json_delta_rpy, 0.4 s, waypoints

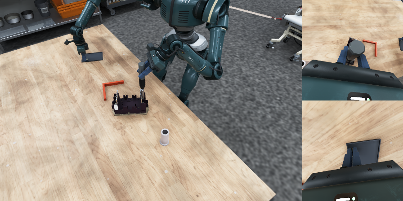R 451 -503 779, 1 1 -100, -61 -79 -1, 5. L 553 97 1022, 56 -48 -68, -65 -76 0, 29. Base. Camera 1113 580 1654, -53 -40 -75, -60 80 0

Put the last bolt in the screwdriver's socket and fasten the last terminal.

{"right": {"position": {"x": -1.3, "y": -1.3, "z": -2.1}, "rotation": {"roll": -0.2, "pitch": 0.3, "yaw": 0.0}, "grip": 0.00}, "left": {"position": {"x": -1.4, "y": 0.2, "z": -4.9}, "rotation": {"roll": 0.1, "pitch": 0.4, "yaw": -0.1}, "grip": 0.00}}
